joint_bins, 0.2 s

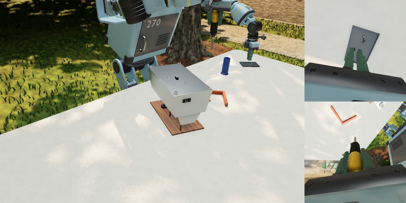R joints 115 26 -72 85 118 -94 126, 476 -50 397, -25 44 -86, -87 -49 0, 31. L joints 55 88 -66 89 86 -57 53, 349 617 42, 3 3 -100, 78 -62 0, 9. Torso joints 456. Base. Camera 1072 -947 620, -63 59 -51, 67 74 1

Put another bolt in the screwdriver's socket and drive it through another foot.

128 128 128 128 128 128 128 0 128 128 128 127 128 128 128 22 128 128 128 128
